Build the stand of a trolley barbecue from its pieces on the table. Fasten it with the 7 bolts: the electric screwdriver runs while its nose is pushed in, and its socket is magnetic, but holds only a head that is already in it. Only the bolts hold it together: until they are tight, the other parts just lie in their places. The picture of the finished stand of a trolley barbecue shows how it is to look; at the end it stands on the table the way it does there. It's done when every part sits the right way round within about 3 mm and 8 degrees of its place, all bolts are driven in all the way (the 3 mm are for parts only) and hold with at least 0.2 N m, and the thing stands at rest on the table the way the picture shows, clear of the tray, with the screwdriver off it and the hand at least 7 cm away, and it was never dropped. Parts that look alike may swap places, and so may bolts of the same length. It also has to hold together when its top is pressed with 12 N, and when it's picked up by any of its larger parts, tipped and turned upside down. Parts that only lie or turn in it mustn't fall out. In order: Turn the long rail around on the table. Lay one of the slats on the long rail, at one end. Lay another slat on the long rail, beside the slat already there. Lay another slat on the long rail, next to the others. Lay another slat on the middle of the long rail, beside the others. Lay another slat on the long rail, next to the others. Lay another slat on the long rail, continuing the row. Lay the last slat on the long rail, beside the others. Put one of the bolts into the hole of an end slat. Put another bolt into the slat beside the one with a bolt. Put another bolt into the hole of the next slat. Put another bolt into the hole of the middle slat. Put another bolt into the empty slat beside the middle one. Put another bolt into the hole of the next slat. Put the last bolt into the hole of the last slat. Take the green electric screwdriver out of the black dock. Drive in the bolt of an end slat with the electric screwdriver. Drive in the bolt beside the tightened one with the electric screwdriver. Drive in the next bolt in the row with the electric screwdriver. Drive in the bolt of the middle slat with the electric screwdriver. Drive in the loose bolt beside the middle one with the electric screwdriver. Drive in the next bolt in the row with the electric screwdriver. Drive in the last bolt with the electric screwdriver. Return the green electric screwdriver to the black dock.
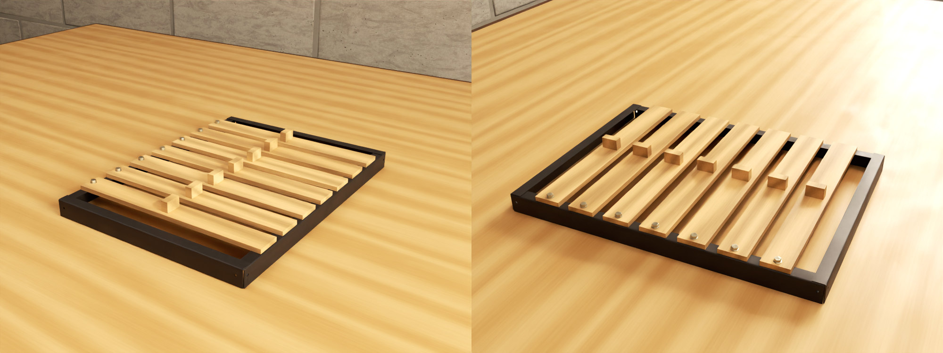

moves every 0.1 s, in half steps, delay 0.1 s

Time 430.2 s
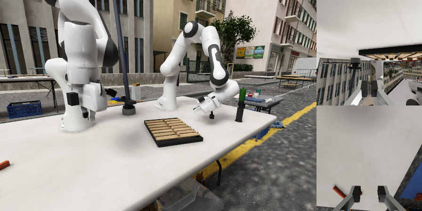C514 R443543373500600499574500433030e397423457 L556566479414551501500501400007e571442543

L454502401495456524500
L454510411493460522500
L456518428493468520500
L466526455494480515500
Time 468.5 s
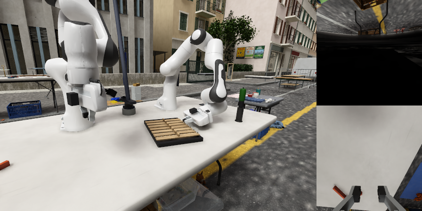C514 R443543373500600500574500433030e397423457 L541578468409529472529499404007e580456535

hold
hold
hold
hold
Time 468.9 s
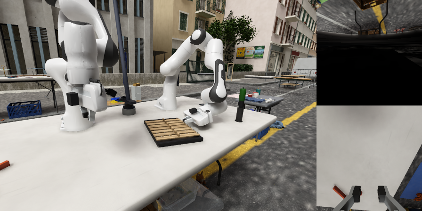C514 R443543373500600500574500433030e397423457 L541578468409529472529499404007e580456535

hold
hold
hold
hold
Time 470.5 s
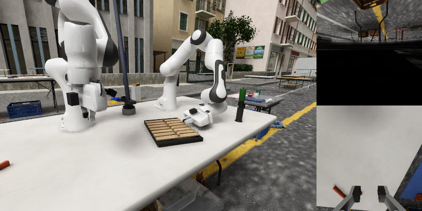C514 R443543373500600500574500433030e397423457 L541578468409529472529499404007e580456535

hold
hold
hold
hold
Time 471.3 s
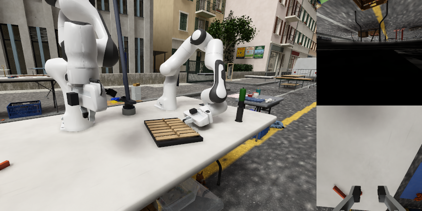C514 R443543373500600500574500433030e397423457 L541578468409529472529499404007e580456535

hold
hold
hold
hold
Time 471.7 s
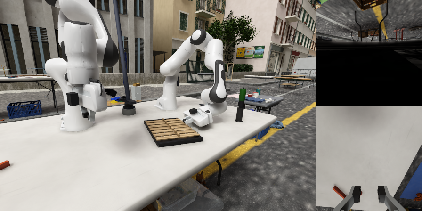C514 R443543373500600500574500433030e397423457 L541578468409529472529499404007e580456535

hold
hold
hold
hold
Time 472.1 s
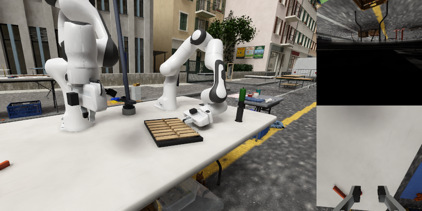C514 R443543373500600500574500433030e397423457 L541578468409529472529499404007e580456535

hold
hold
hold
hold
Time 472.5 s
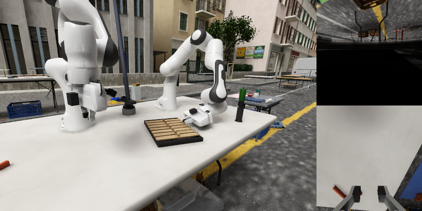C514 R443543373500600500574500433030e397423457 L541578468409529472529499404007e580456535

hold
hold
hold
hold
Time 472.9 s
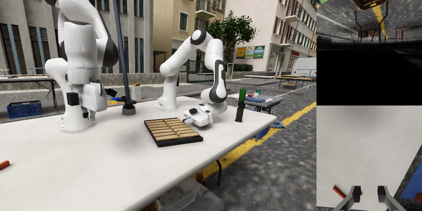C514 R443543373500600500574500433030e397423457 L541578468409529472529499404007e580456535

hold
hold
hold
hold
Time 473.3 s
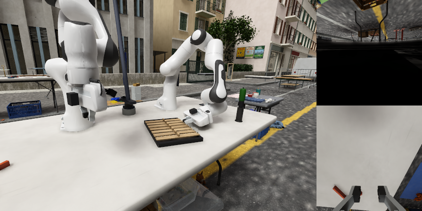C514 R443543373500600500574500433030e397423457 L541578468409529472529499404007e580456535

hold
hold
hold
hold
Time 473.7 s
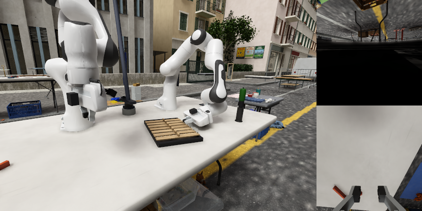C514 R443543373500600500574500433030e397423457 L541578468409529472529499404007e580456535

hold
hold
hold
hold
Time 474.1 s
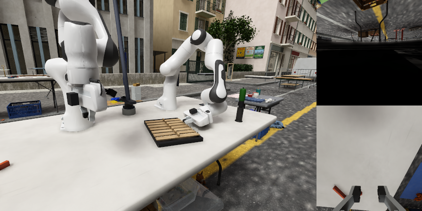C514 R443543373500600500574500433030e397423457 L541578468409529472529499404007e580456535

hold
hold
hold
hold
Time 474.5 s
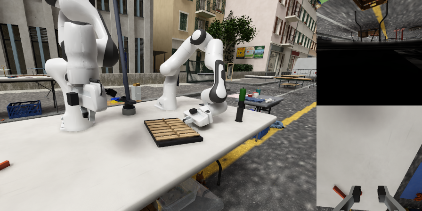C514 R443543373500600500574500433030e397423457 L541578468409529472529499404007e580456535

hold
hold
hold
hold
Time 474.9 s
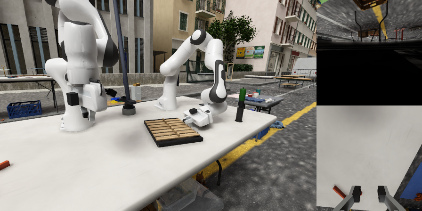C514 R443543373500600500574500433030e397423457 L541578468409529472529499404007e580456535

hold
hold
hold
hold
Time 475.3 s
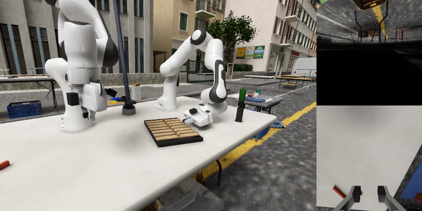C514 R443543373500600500574500433030e397423457 L541578468409529472529499404007e580456535

hold
hold
hold
hold
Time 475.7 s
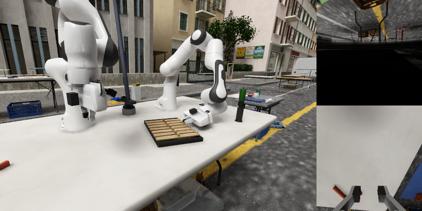C514 R443543373500600500574500433030e397423457 L541578468409529472529499404007e580456535

hold
hold
hold
hold
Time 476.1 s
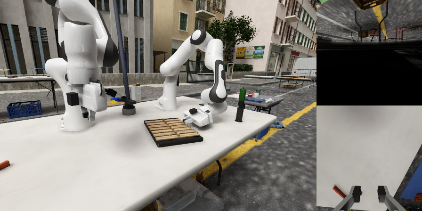C514 R443543373500600500574500433030e397423457 L541578468409529472529499404007e580456535

hold
hold
hold
hold
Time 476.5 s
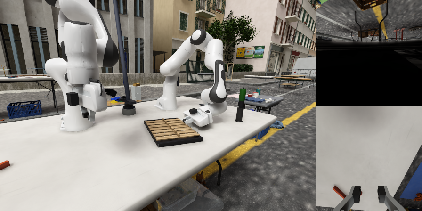C514 R443543373500600500574500433030e397423457 L541578468409529472529499404007e580456535

hold
hold
hold
hold
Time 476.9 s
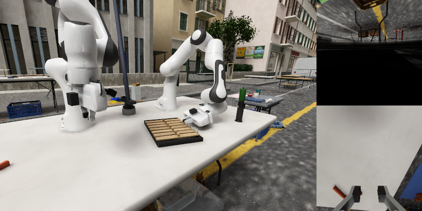C514 R443543373500600500574500433030e397423457 L541578468409529472529499404007e580456535

hold
hold
hold
hold
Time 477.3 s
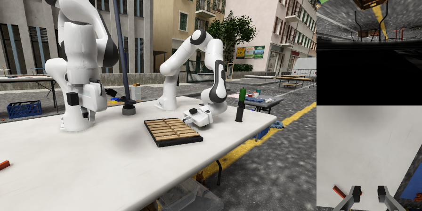C514 R443543373500600500574500433030e397423457 L541578468409529472529499404007e580456535

hold
hold
L498500499500500500508
hold
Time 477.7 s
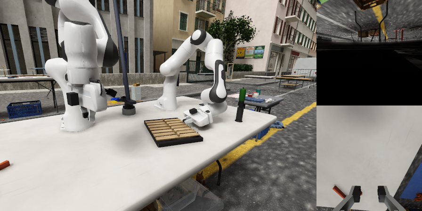C514 R443543373500600500574500433030e397423457 L541578468409529472529499404007e580456535

hold
hold
L500492500
L499474502
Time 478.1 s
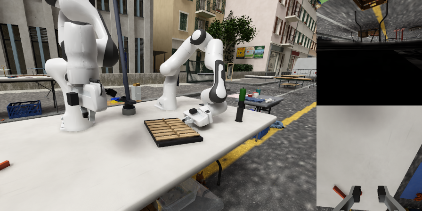C514 R443543373500600500574500433030e397423457 L540578468409529472529499404015e580456535

L503456510500500497500
L514442528500500493500
L532444551505498486503
L549464571507498480500
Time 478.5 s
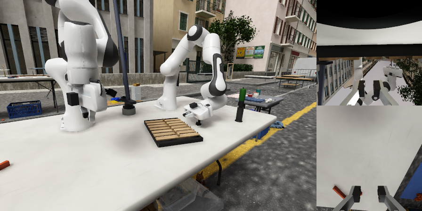C514 R443543373500600500574500433030e397423457 L543567473411534471530498405015e572444542

L557484584508498476500
L559494588508496476500
L557494592509498477496
L559498596509498477500
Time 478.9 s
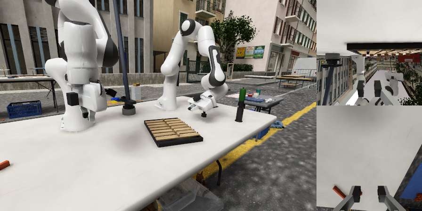C514 R443543373500600500574500433030e397423457 L555565491419550471533498405018e562434551

L562500595508498479500
L564502595509498482506
L567502591507498483500
L566500589508498486500
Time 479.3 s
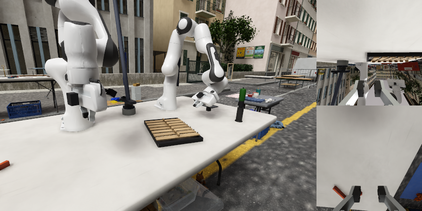C514 R443543373500600500574500433030e397423457 L569565510427562472535498406014e556429559

L566500586507498488500
L570502584506498489500
L571504585506496489500
L568502590506496489500
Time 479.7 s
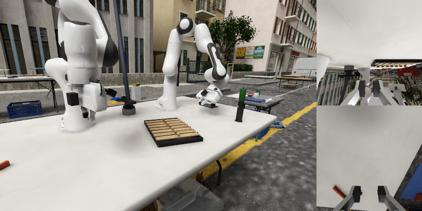C514 R443543373500600500574500433030e397423457 L583565528433569472537498407014e557428564

L564500592507498488500
L561500592508498486500
L561502592510496483500
L562502595511496478500
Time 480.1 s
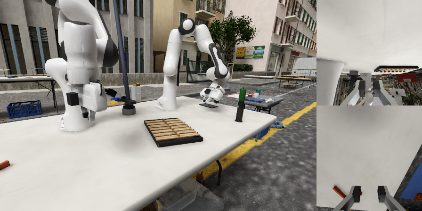C514 R443543373500600500574500433030e397423457 L596565547441577474539499408014e557428569

L558504597513498472500
L554508602517498467500
L549510606519496464500
L548510607520496460500
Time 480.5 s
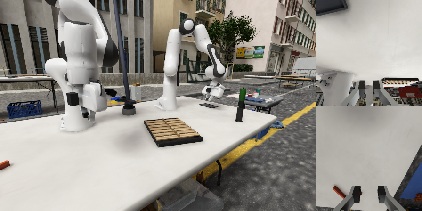C514 R443543373500600500574500433030e397423457 L606566565457588480541499409014e555427573

L546510606522498457500
L543514604523498455500
L539526596521498458500
L532546578518498466500
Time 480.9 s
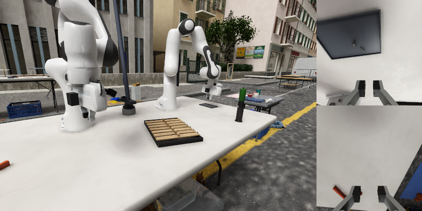C514 R443543373500600500574500433030e397423457 L617569589489599494543499410014e554427577

L521556553512498477500e569530518
L511550528508498486500
L506534512
L500518503
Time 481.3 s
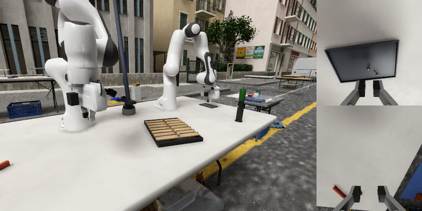C514 R443543373500600500574500433030e397423457 L620579596500600499544499410014e565432580

hold
L500502500
hold
hold
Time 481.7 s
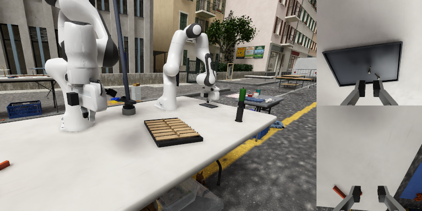C514 R443543373500600500574500433030e397423457 L620579596500600500544500410014e566432580

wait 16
L500500500500502500500
L503504500500508500500
L504508501500514500500
L509510502500520500500
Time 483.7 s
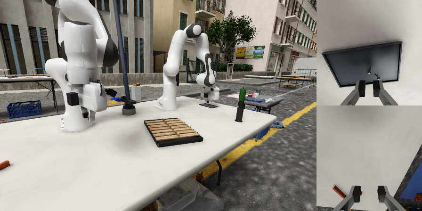C514 R443543373500600500574500433030e397423457 L620580596500600500541500409014e567433581

L511510506500522500500
L512512504500524500500
L510514503500520500500
L504516501500514500500
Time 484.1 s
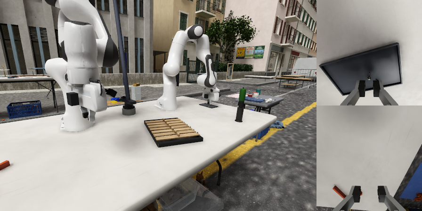C514 R443543373500600500574500433030e397423457 L622582597500600500525500403014e571435582

L503514502
L502512501
L502508501500500500500
L500504500
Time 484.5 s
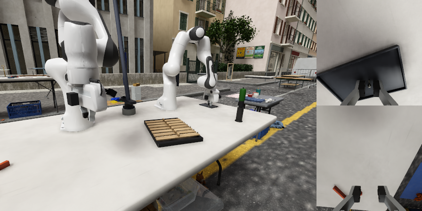C514 R443543373500600500574500433030e397423457 L623585597500600500521500402014e573437583

L500504500
hold
L498502499
L492500497
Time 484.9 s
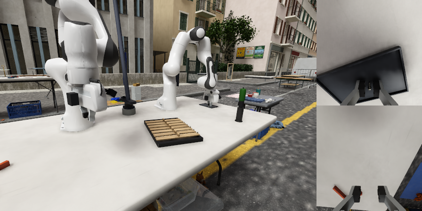C514 R443543373500600500574500433030e397423457 L623586597500600500521500402014e574437583

L487502498
L486502499
L487500498
L490498497
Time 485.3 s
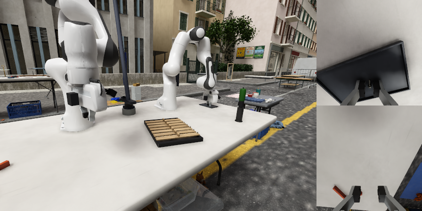C514 R443543373500600500574500433030e397423457 L620586597500600500521500402014e573437583

L492500497
hold
L500500500
hold
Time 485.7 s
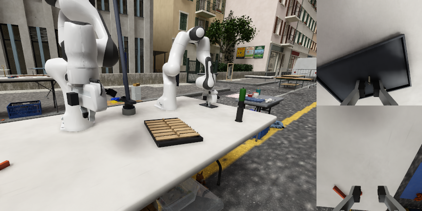C514 R443543373500600500574500433030e397423457 L619586596500600500521500402014e573437583

hold
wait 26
L500500500500500500496
hold
L500500500500500500496
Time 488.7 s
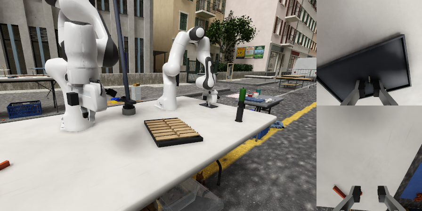C514 R443543373500600500574500433030e397423457 L619586597500600500521500402009e573437583

L500500500500500500497
hold
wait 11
L500494500
L498478499
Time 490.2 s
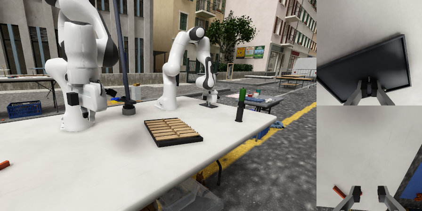C514 R443543373500600500574500433030e397423457 L619586597500600500521500402007e572436583

L492458491499500504500
L480442470498500513500
L465442447495500526500
L449458428491498538500
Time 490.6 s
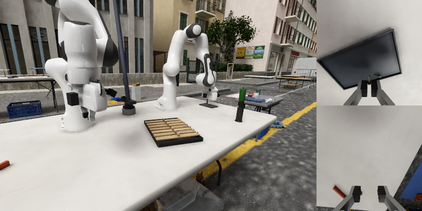C514 R443543373500600500574500433030e397423457 L616577592494600498521500402007e560429579

L439476415488498546500
L438484409489498549500
L440486406490498547500
L440490406491498543500
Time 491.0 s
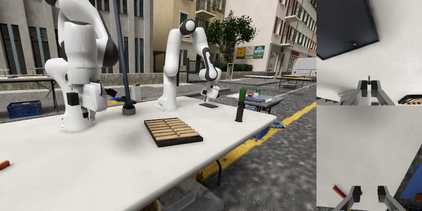C514 R443543373500600500574500433030e397423457 L604572575464593492523500403007e556427574

L437492406490498537500
L436492405491498533500
L437490404493498527500
L441488402493498522500
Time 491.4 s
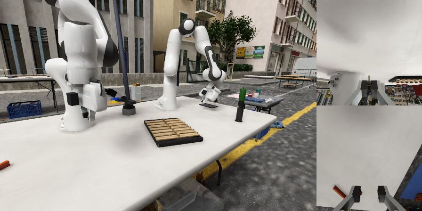C514 R443543373500600500574500433030e397423457 L591570555443581486524500403007e556427569

L444488401494498518500
L444490404495498514500
L444492407496498512500
L442492407496498512500
